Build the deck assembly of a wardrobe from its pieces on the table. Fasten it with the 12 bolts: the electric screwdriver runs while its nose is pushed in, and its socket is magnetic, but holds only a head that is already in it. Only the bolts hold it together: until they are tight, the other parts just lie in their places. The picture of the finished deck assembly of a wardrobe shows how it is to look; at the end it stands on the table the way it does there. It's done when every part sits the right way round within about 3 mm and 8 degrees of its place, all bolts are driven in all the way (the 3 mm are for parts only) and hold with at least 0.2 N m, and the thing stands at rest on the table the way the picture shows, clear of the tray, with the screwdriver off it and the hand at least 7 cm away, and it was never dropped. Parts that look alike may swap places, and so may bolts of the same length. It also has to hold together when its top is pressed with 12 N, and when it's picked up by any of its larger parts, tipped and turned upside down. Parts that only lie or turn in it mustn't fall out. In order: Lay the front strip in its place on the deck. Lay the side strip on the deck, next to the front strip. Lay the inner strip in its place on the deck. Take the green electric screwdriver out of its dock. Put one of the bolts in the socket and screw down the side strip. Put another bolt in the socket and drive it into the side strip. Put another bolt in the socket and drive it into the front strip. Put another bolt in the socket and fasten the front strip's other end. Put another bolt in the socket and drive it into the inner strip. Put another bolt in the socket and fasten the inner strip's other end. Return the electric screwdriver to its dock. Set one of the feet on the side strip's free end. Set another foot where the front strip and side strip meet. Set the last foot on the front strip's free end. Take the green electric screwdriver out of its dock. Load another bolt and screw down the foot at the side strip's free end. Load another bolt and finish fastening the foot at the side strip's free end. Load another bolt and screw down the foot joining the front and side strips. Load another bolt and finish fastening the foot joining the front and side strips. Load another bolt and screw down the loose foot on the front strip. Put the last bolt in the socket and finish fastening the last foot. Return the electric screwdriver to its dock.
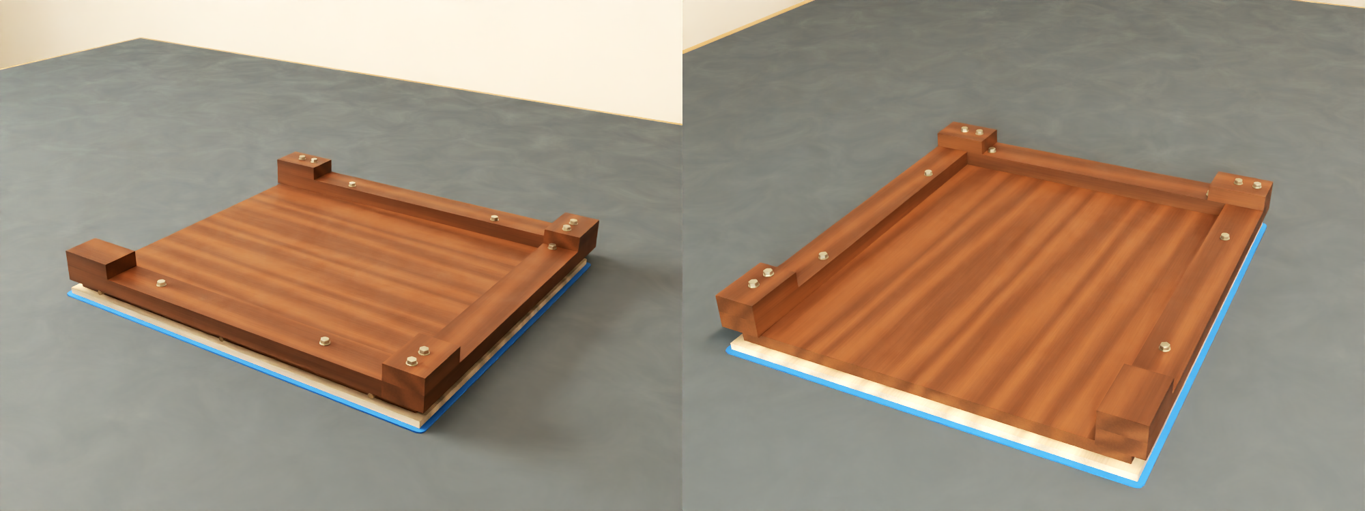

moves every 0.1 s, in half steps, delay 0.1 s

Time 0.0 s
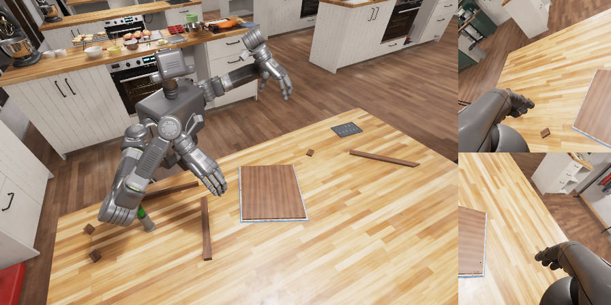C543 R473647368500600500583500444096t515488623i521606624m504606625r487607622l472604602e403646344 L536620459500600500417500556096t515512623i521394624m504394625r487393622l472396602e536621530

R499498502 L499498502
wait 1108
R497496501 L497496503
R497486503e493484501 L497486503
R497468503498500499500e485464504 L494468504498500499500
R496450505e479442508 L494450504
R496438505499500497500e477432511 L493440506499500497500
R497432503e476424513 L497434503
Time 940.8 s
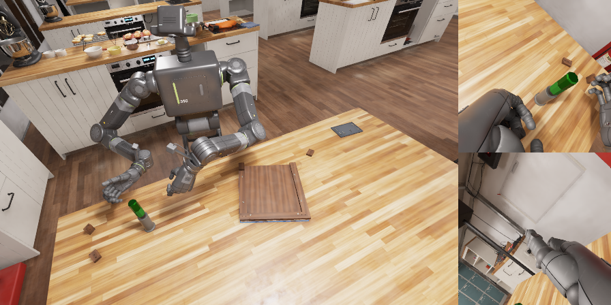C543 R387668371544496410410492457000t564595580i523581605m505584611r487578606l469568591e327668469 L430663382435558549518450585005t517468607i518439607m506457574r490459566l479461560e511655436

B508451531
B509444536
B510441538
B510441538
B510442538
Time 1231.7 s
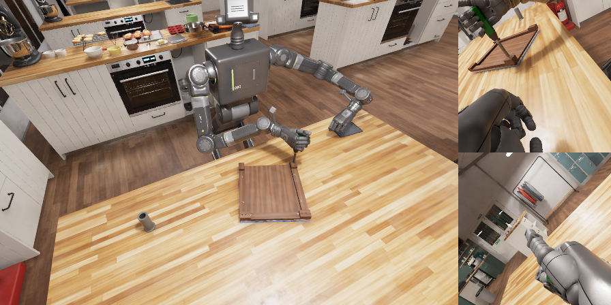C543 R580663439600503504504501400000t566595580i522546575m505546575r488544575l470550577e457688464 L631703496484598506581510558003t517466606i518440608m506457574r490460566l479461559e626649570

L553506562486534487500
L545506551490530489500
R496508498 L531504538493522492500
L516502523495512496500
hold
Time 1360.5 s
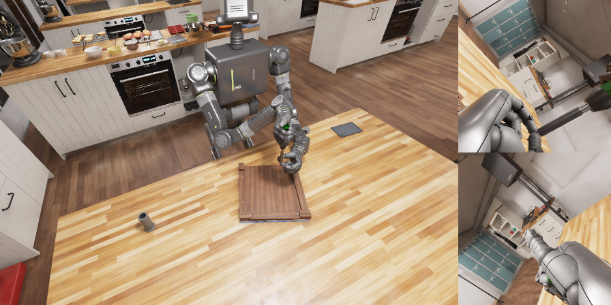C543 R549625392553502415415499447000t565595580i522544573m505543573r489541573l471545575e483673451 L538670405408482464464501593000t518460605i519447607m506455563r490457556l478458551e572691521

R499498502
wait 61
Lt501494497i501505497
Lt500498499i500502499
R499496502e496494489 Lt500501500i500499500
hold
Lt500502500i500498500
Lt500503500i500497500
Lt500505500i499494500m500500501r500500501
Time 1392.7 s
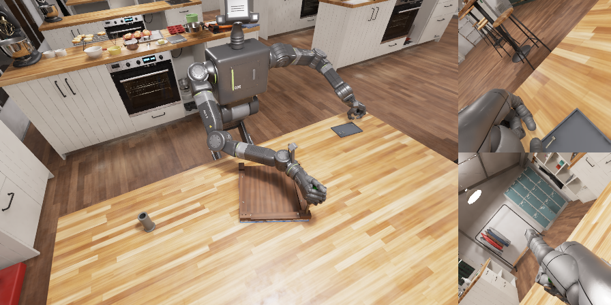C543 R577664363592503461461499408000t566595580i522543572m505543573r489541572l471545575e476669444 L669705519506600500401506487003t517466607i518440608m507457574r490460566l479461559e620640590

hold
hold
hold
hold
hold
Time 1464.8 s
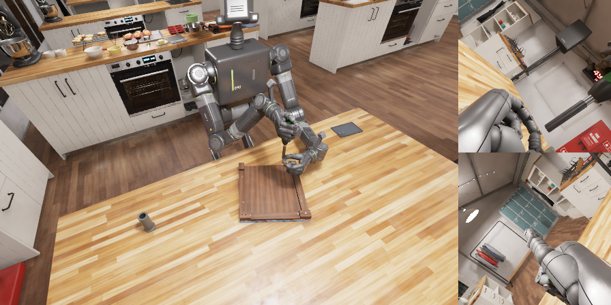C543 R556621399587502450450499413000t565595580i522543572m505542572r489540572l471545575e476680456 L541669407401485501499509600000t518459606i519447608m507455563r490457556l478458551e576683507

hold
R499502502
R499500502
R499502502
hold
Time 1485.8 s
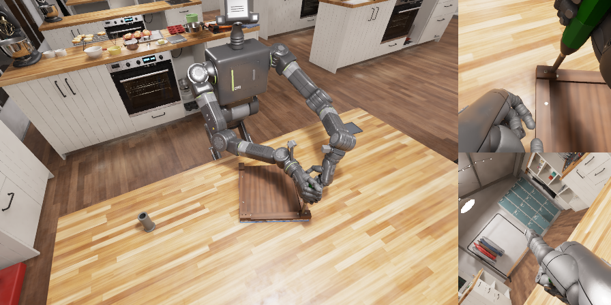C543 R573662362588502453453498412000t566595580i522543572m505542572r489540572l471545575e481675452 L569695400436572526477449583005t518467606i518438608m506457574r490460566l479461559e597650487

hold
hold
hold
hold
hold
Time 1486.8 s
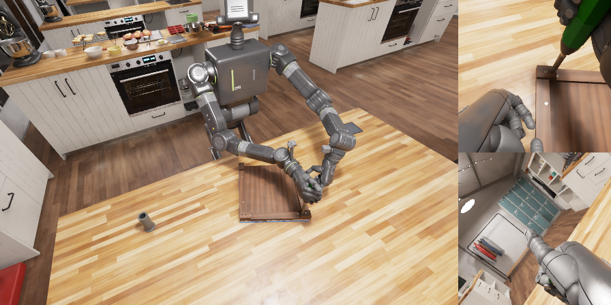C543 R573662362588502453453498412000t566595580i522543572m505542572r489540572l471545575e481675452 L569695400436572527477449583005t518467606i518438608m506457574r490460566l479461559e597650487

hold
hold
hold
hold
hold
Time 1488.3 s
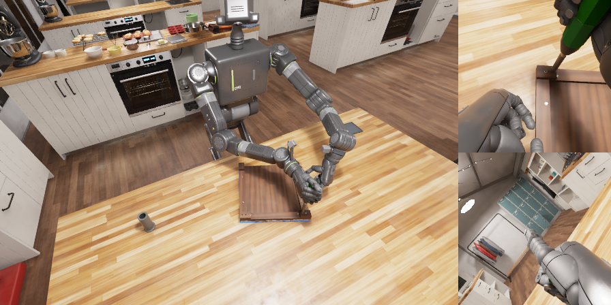C543 R573662362588502453453498412000t566595580i522543572m505542572r489540572l471545575e481675452 L569695400436572527477449583005t518467606i518438608m506457574r490460566l479461559e597650487

hold
hold
hold
hold
hold
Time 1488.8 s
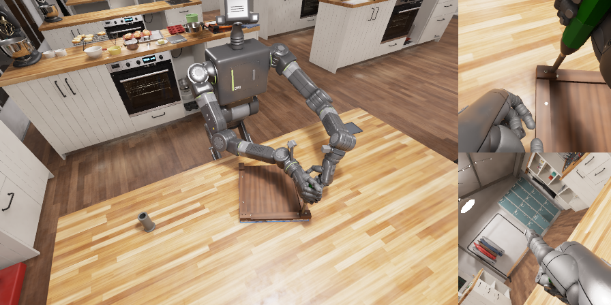C543 R573662362588502453453498412000t566595580i522543572m505542572r489540572l471545575e481675452 L569695400436572527477449583005t518467606i518438608m506457574r490460566l479461559e597650487

hold
hold
hold
hold
R499500502e498496495
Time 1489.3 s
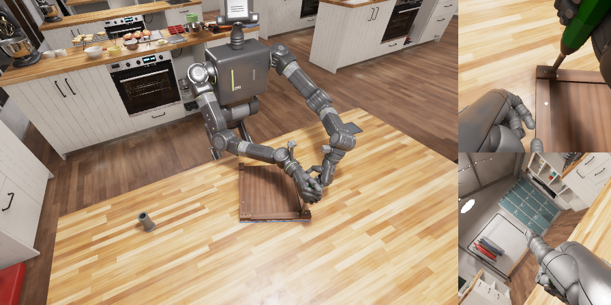C543 R573662362588502453453498412000t566595580i522543572m505542572r489540572l471545575e481675452 L569695400436572527477449583005t518467606i518438608m506457574r490460566l479461559e597650487

R499502502
R499506502e492494488
R497506501
R496508500
hold
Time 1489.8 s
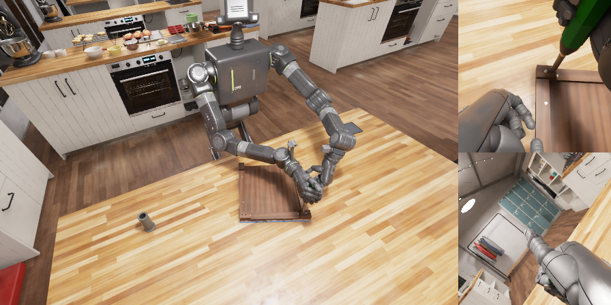C543 R573662362588503453453498412000t566595580i522543572m505542572r489540572l471545575e480674450 L569695400436572526477449583005t518467606i518438608m506457574r490460566l479461559e597650487

R497506501
hold
hold
hold
hold
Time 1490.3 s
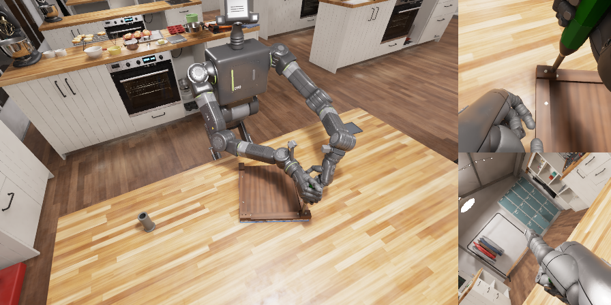C543 R573662362588503453453498412000t566595580i522543572m505542572r489540572l471545575e480674450 L569695400436572526477449583005t518467606i518438608m506457574r490460566l479461559e597650487

R496506500
hold
hold
hold
hold
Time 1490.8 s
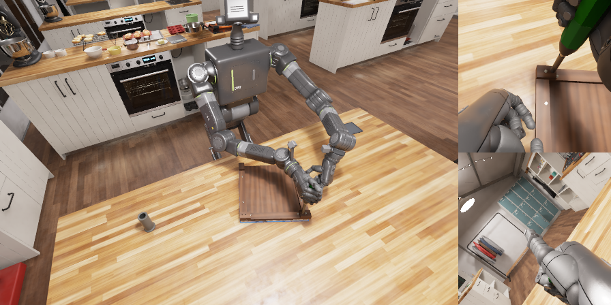C543 R573662362588503453453498412000t566595580i522543572m505542572r489540572l471545575e480674450 L569695400436572526477449583005t518467606i518438608m506457574r490460566l479461559e597650487

hold
hold
R497506503
hold
hold
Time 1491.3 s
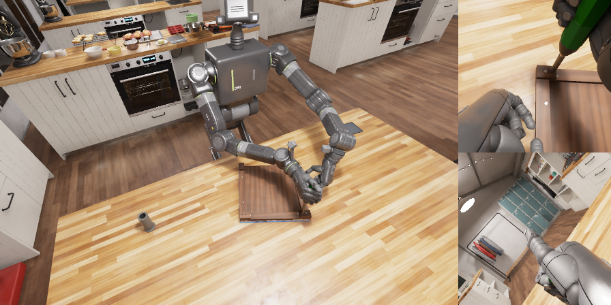C543 R573663362588503453453498412000t566595580i522543572m505542572r489540572l471545575e480674450 L569695400436572526477449583005t518467606i518438608m506457574r490460566l479461559e597650487

R496506500
R497508501
hold
hold
hold
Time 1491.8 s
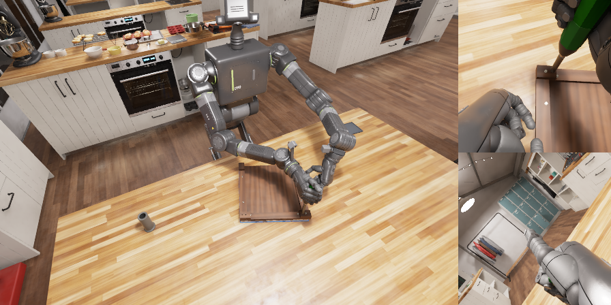C543 R573663362588503453453498412000t566595580i522543572m505542572r489540572l471545575e480674450 L569695400436572526477449583005t518467606i518438608m506457574r490460566l479461559e597650487

hold
R496508500
hold
hold
hold
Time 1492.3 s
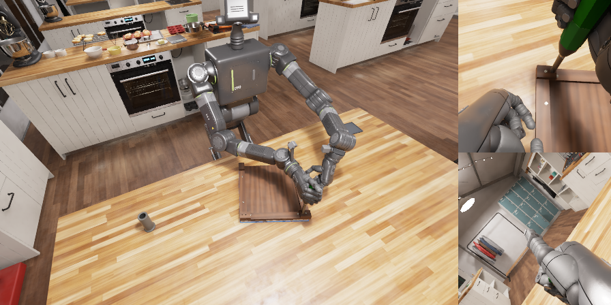C543 R573663362588503453453498412000t566595580i522543572m505542572r489540572l471545575e480674450 L569695400436572526477449583005t518467606i518438608m506457574r490460566l479461559e597650487

hold
hold
hold
hold
hold
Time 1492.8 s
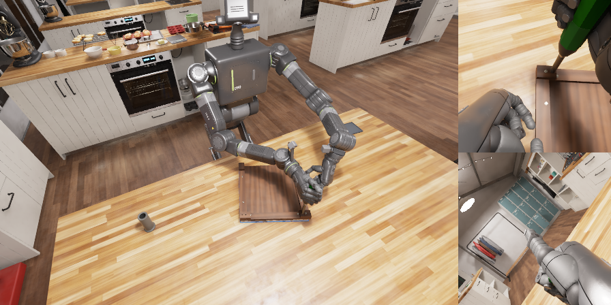C543 R573663362588503453453498412000t566595580i522543572m505542572r489540572l471545575e480674450 L569695400436572526477449583005t518467606i518438608m506457574r490460566l479461559e597650487

R497506503
hold
hold
hold
hold
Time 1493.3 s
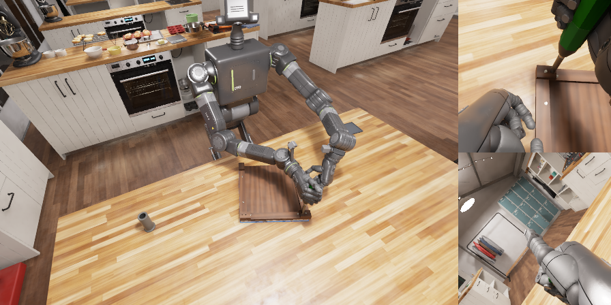C543 R573663362588503453453498412000t566595580i522543572m505542572r489540572l471545575e480674450 L569695400436572526477449583005t518467606i518438608m506457574r490460566l479461559e597650487

R495506502
hold
R495508502
hold
hold
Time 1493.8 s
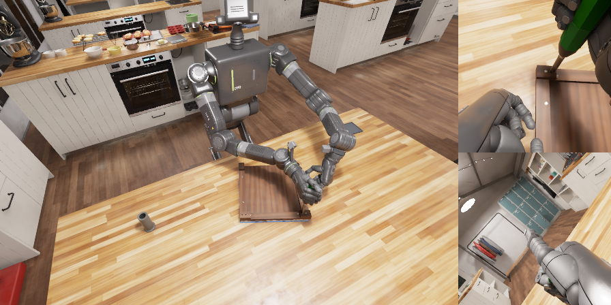C543 R573663362588503453453497412000t566595580i522543572m505542572r489540572l471545575e480674451 L569695400436572526477449583005t518467606i518438608m506457574r490460566l479461559e597650487

hold
hold
hold
R496506500
hold
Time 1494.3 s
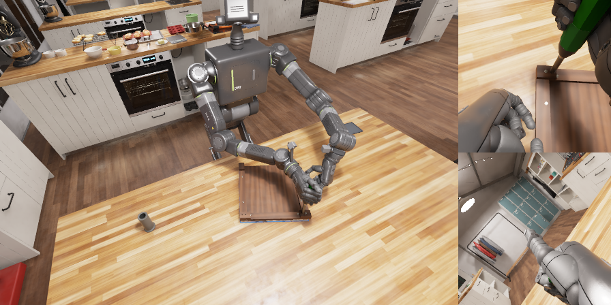C543 R573664362588503453453498412000t566595580i522543572m505542572r489540572l471545575e480674451 L569695400436572526477449583005t518467606i518438608m506457574r490460566l479461559e597650487

hold
hold
hold
R497506501
R497508503
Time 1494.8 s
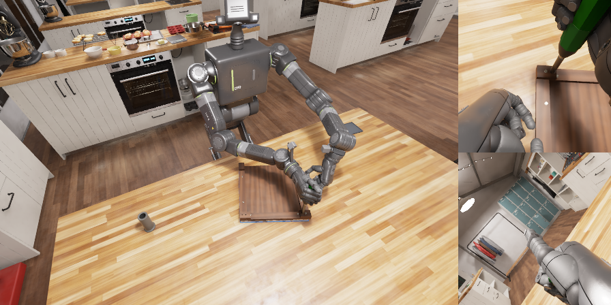C543 R573664362588503453453498412000t566595580i522543572m505542572r489540572l471545575e480674451 L569695400436572526477449583005t518467606i518438608m506457574r490460566l479461559e597650487

hold
hold
R496506500
hold
hold
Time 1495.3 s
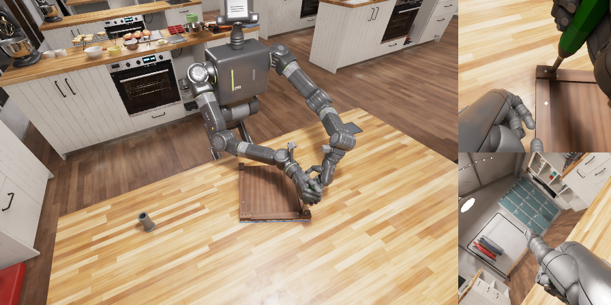C543 R573664362588503453453497412000t566595580i522543572m505542572r489540572l471545575e480674451 L569695400436572526477449583005t518467606i518438608m506457574r490460566l479461559e597650487

hold
Ri500501496m501501496r500500497l500500499
hold
Ri500500496
hold
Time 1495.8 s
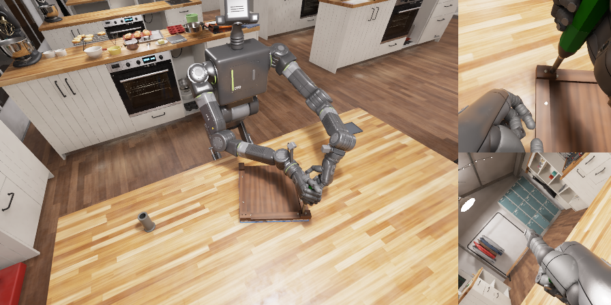C543 R573664362588503453454498411000t566595580i522543572m505542572r489540572l471545575e480674451 L569695400436572526477449583005t518467606i518438608m506457574r490460566l479461559e597650487

hold
R497502501
R497496501
R497488501
R497482503
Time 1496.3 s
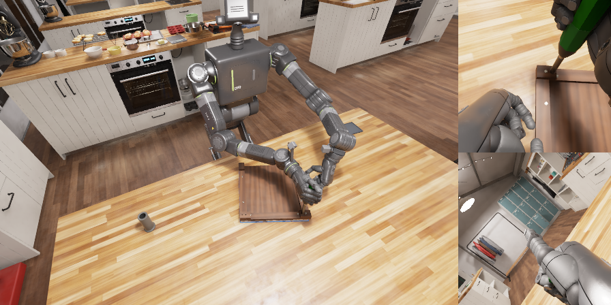C543 R573663362588503453453498412000t566595580i522542571m505542572r489540572l471545575e480674451 L569695400436572526477449583005t518467606i518438608m506457574r490460566l479461559e597650487

R497478503
R498474504
hold
hold
hold
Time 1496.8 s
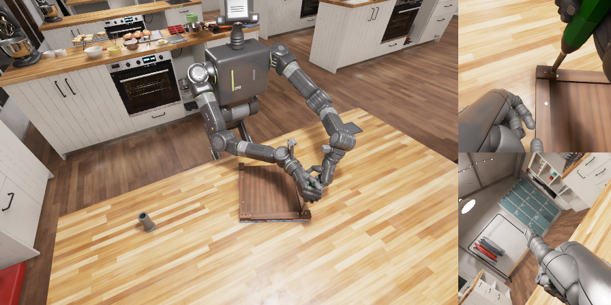C543 R573660362588502453453498412000t566595580i522542571m505542572r489540572l471545575e479674450 L569695400436572526477449583005t518467606i518438608m506457574r490460566l479461559e597650487

hold
Re509502509
hold
hold
hold
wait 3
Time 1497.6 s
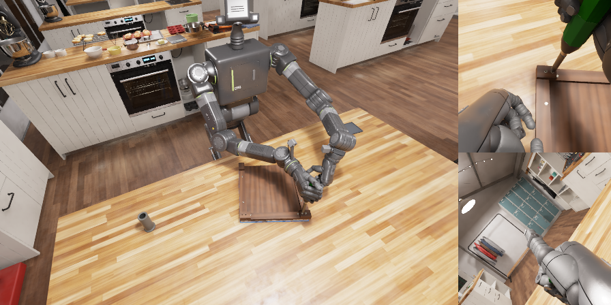C543 R573660362588502453453498412000t566595580i522542571m505542572r489540572l471545575e481674451 L569695400436572527477449583005t518467606i518438608m506457574r490460566l479461559e597650487

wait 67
R497492501
R497484501
R497470501
R499458502
R499452502
R497458501
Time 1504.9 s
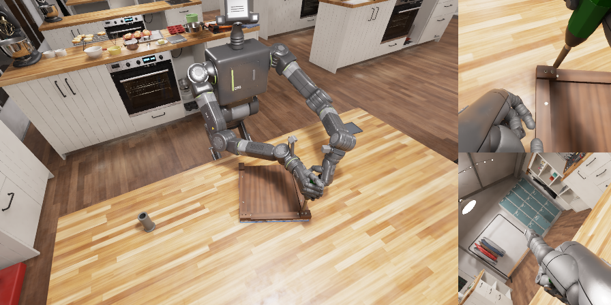C543 R573655362588502453453498412000t566595580i522542571m505542572r489540572l471545575e480673450 L569695400436572527477449583005t518467606i518438608m506457574r490460566l479461559e597650487

R497470503
R497482501
hold
hold
hold
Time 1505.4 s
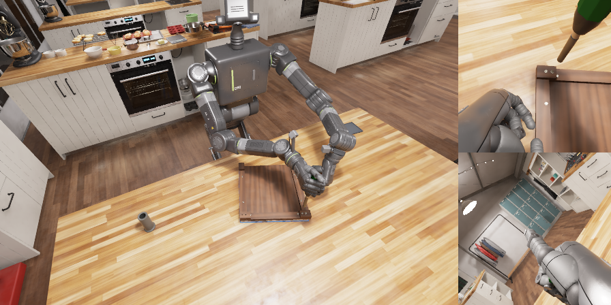C543 R573650362588502453453498412000t566595580i522542571m505542572r489540572l471545575e480672449 L569695400436572527477449583005t518467606i518438608m506457574r490460566l479461559e597650487

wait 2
B500500501
B498497509
B495493522
B492489538
B490485551
B488481562
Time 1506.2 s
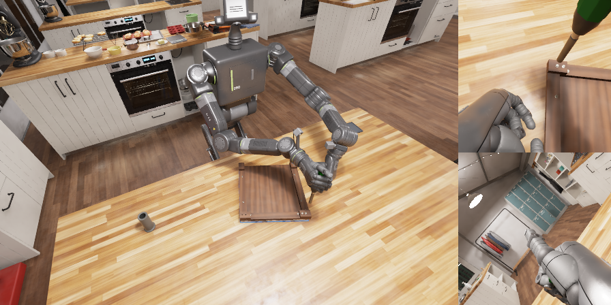C543 R582650368592502460460498408000t566595580i522542571m505542572r489540572l471545575e482672448 L575695406434572522471449581005t518467606i518438608m506457574r490460566l479461559e597650493

B486478570
B485477575
B485476576
B486476576
B487478569
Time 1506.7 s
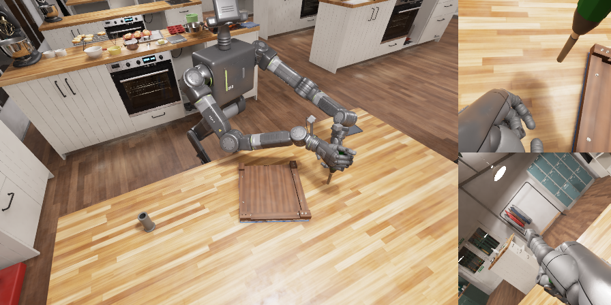C543 R607650396599502485485498401000t566595580i522542571m505542572r489540572l471545575e490672447 L591695431430572504451449570005t518467606i518438608m506457574r490460566l479461559e590650519

B488481562
B490485550
B493489537
B496494521
R499498502
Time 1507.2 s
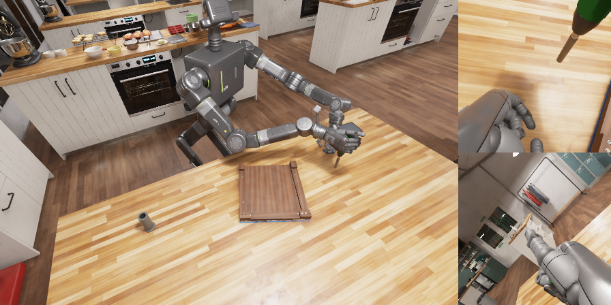C543 R620650418600502503503498400000t566595580i522542571m505542572r489540572l471545575e497672447 L598694450431572491439449560005t518467606i518438608m506457574r490460566l479461559e579650538

hold
hold
hold
hold
hold
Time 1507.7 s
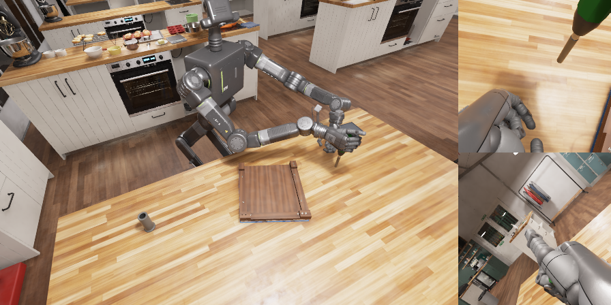C543 R621650419600502504504498400000t566595580i522542571m505542572r489540572l471545575e497672447 L598695450431572490438449560005t518467606i518438608m506457574r490460566l479461559e579650539

hold
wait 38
L503498508501500498500t500499500i500501500
L510500516501498494500t500497499i501504499m500500499r500500499l500499499
L527502532502496486500t500494497i501506497m500500497r500500497l501500497
L542506548504494478500t500493497i501506497l501500497
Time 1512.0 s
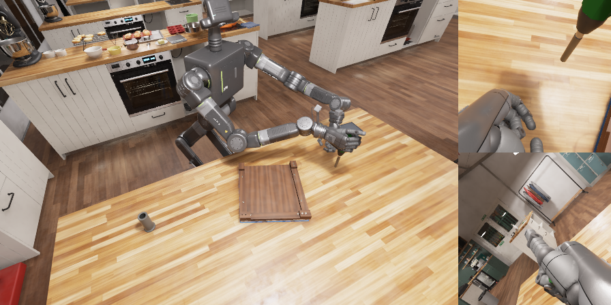C543 R620650419600502504504498400000t566595580i522542571m505542572r489540572l471545575e497672447 L599695452433573490437450559002t518466606i519440607m506457573r490460565l479461559e579650540

L557506563506492472500i500505498m500500497r500500497l501500497
L565508569507492470500t499504502i499497502m500500502r500500502l500500502
L568508573508492468500r500500502l500500502
L565510574508490468500m500500502
L564510576506490468500t500502501m500499502r500500502l500500502
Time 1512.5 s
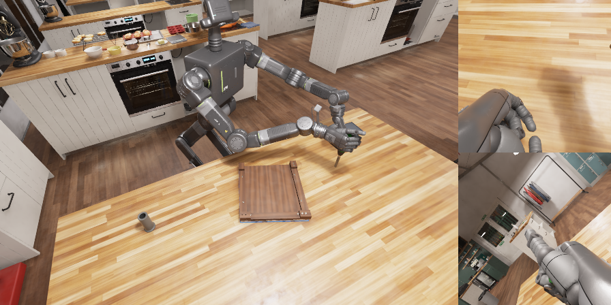C543 R620650419600502504504498400000t566595580i522542571m505542572r489540572l471545575e497672447 L615698467452587491423464553001t517465606i518441607m506457573r490460565l479461558e583651553

L568508573506490468500e510496560
L569510571506492468500m500500501
L569512569509492467500
L567514570509492467500
L567512570506490468500
